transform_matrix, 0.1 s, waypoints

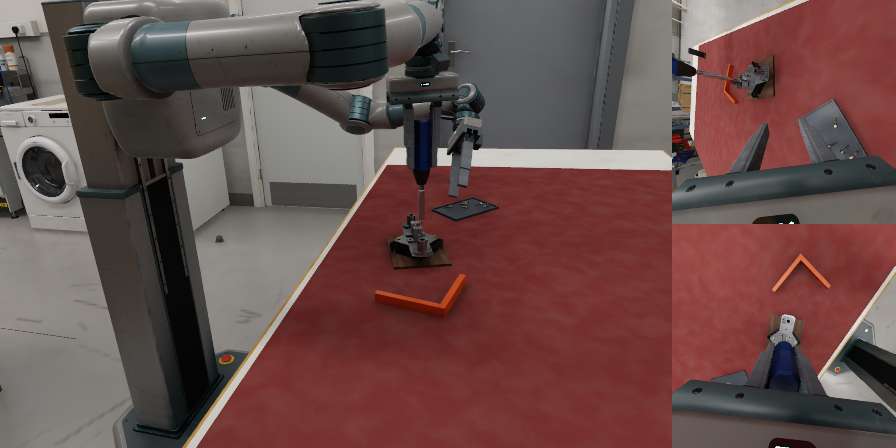R 554 22 216, 0 1 -100, -94 -34 0, 34. L 615 269 82, -4 -69 -72, -35 68 -64, 56. Base. Camera 672 -957 488, -28 88 -38, 96 27 -6
right matrix: 0.342 -0.940 0.002 0.554 -0.940 -0.342 0.006 0.022 -0.005 -0.005 -1.000 0.216; gripper: 0.034
left matrix: -0.936 -0.350 -0.043 0.615 -0.224 0.685 -0.693 0.269 0.272 -0.639 -0.719 0.082; gripper: 0.056
base: 0.000 0.000 0.000

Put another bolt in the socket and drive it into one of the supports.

right matrix: 0.306 -0.952 -0.008 0.552 -0.952 -0.306 0.003 0.010 -0.006 0.007 -1.000 0.184; gripper: 0.024
left matrix: -0.992 0.106 -0.063 0.626 0.123 0.784 -0.609 0.281 -0.015 -0.612 -0.791 0.078
